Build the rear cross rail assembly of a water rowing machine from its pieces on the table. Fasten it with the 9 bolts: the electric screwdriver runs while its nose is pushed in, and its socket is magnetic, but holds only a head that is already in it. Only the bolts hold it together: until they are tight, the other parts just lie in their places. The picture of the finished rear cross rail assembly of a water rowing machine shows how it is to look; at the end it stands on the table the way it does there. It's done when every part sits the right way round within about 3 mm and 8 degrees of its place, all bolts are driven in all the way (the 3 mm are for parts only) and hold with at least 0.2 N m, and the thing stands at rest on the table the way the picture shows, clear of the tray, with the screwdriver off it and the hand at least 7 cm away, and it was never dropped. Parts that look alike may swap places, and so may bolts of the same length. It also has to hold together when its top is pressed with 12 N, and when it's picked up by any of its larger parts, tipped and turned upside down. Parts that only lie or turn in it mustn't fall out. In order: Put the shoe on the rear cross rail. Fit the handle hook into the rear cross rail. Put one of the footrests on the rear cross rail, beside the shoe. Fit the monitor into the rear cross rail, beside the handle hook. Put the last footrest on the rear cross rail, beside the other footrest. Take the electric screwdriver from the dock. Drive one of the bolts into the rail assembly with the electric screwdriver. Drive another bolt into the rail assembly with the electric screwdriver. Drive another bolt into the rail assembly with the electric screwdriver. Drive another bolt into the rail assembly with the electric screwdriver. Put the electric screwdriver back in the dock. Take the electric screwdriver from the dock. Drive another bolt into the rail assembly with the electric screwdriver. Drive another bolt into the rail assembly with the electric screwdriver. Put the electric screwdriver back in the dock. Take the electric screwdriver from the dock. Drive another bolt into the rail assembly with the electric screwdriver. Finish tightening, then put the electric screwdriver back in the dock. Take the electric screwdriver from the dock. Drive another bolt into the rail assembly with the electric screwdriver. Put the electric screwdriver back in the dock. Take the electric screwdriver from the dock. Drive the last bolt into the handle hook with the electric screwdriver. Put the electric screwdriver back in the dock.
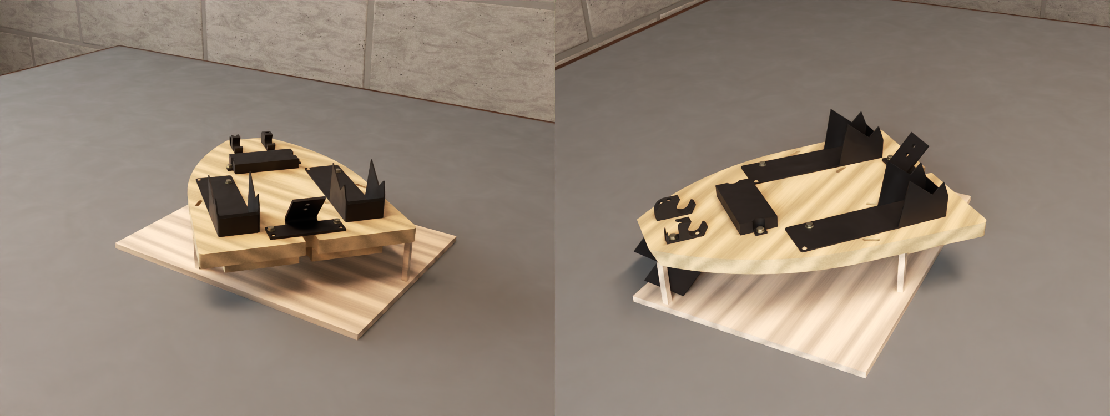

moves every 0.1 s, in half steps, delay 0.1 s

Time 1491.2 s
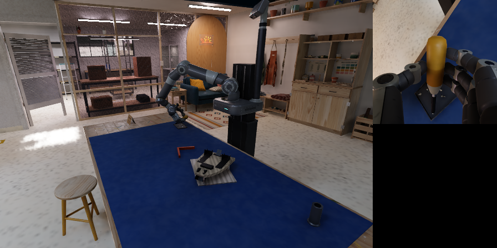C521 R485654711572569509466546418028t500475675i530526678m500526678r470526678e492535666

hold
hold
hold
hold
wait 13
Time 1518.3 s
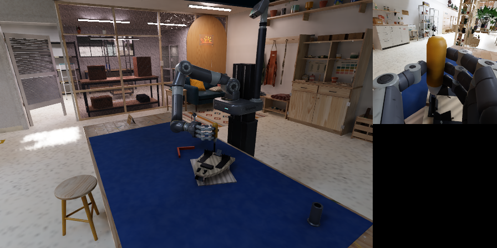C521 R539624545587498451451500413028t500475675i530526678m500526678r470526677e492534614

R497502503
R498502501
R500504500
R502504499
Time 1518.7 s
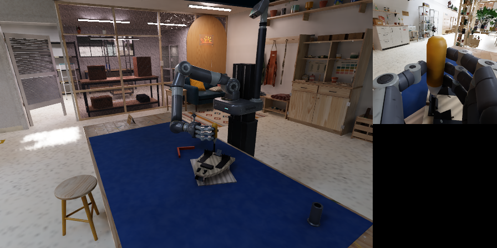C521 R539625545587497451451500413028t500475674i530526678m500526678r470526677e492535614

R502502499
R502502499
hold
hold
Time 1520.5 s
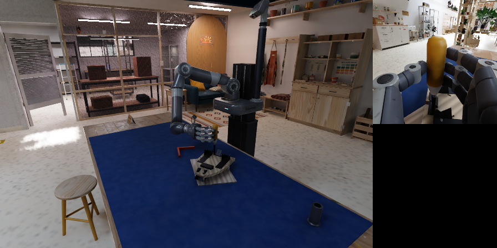C521 R539627545587497451451500413028t500475674i530526678m500526678r470526677e491537613

hold
Rt500522491
R500504500
hold
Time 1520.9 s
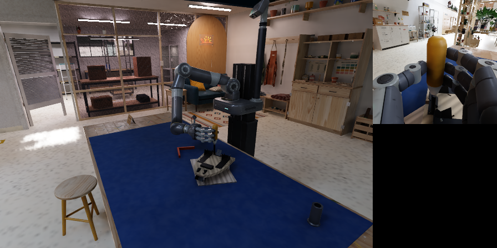C521 R539628545587497451451500413028t500475674i530526678m500526678r470526677e491537613

hold
R501506502
hold
R498504501
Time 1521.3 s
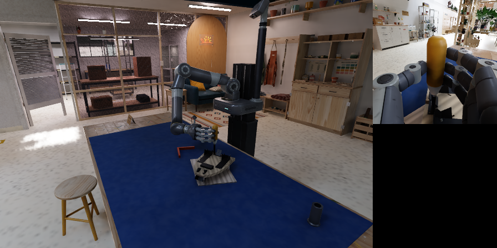C521 R539628545587497451451500413028t500475674i530526678m500526678r470526677e491538613

hold
hold
hold
hold
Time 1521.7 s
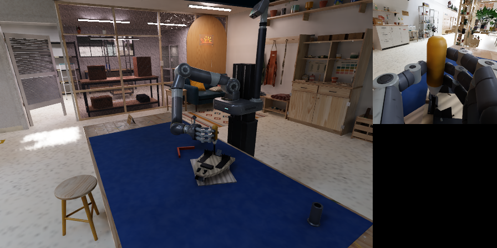C521 R539628545587497451451500413028t500475674i530526678m500526678r470526677e491538613

Re475530567
hold
hold
hold
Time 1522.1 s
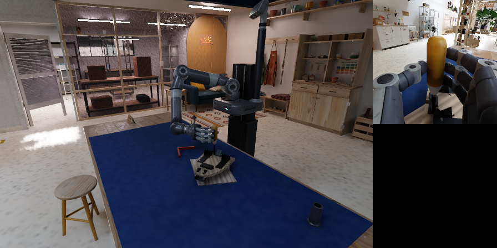C521 R539628545587497451451500413028t500475674i530526678m500526678r470526678e488541622

hold
hold
R498506501500500500500
hold
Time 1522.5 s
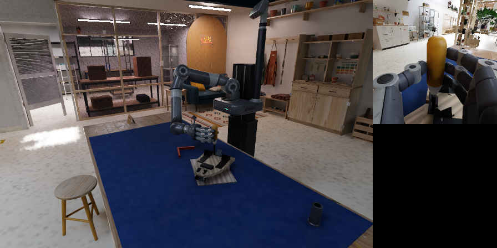C521 R539628545587497451451500413028t500475674i530526678m500526678r470526677e488541622

R500506500
hold
Rm500488496
R498506501
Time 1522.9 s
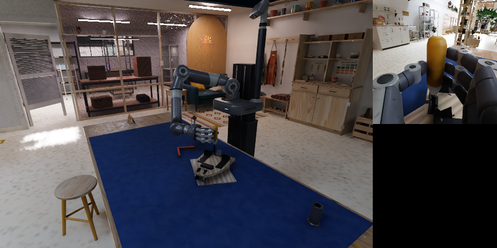C521 R539628544587497451451500413028t500475674i530526678m500526678r470526677e488541622

R498508501
hold
hold
hold
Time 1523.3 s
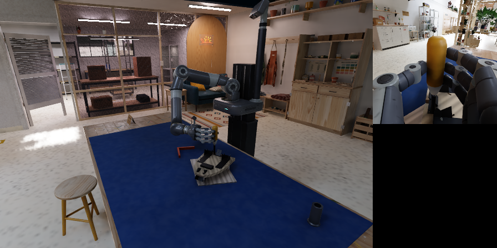C521 R539629545587497451451500413028t500475674i530526678m500526678r470526677e488542622

hold
R500508500
hold
hold
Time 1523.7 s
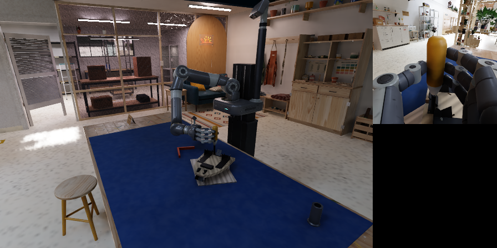C521 R539629544587497451451500413028t500475674i530526678m500526678r470526677e487542621

hold
hold
hold
hold
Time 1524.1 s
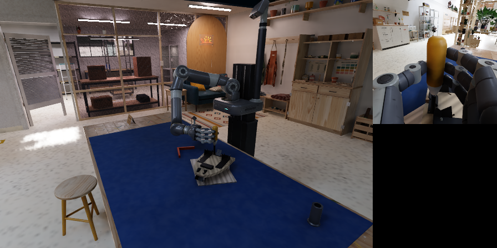C521 R539629544587497451451500413028t500475674i530526678m500526678r470526677e487542621

R498508501
hold
Ri500486495
Rt500520492i500484494
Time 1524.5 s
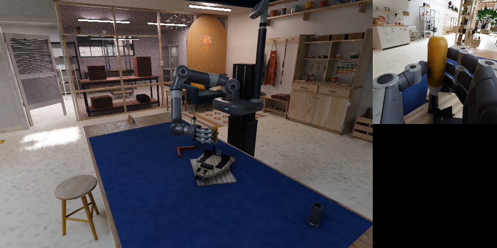C521 R539629545587497451451500413028t500476674i530527678m500527678r470527678e487542621

hold
Ri500485495
hold
Re475548580
hold
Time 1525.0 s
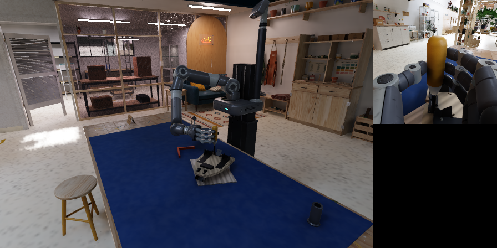C521 R540629544587497451451500413028t500475674i530526678m500526678r470526678e485546628

hold
hold
hold
R497504503500496500500
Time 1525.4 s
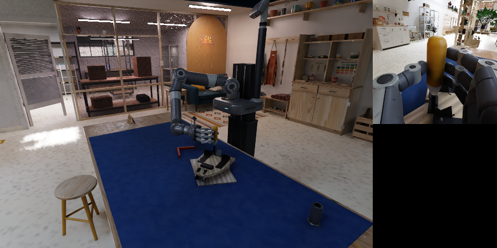C521 R539629544587497451451500413028t500475674i530526678m500526678r470526677e484548631

R498500501500490500500
R500498497501492502500
R499494498
R498488501
